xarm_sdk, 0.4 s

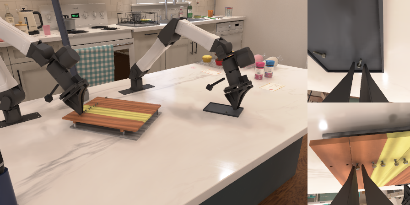R 268 -99 814, 46 39 -80, -65 76 -1, 10. L 571 453 777, 49 0 -87, -1 100 0, 13. Camera 1176 -420 1209, -75 55 -37, 60 80 -3
right.set_servo_cartesian([267.7, -99.4, 814.1, -179.6, 37.2, -139.5])
right.set_gripper_position(110)
left.set_servo_cartesian([571.4, 453.4, 776.9, -180.0, 29.2, -179.7])
left.set_gripper_position(146)

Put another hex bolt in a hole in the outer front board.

right.set_servo_cartesian([267.7, -99.5, 814.1, -179.6, 37.2, -139.5])
left.set_servo_cartesian([571.4, 453.4, 776.9, -180.0, 29.3, -179.7])
left.set_gripper_position(86)
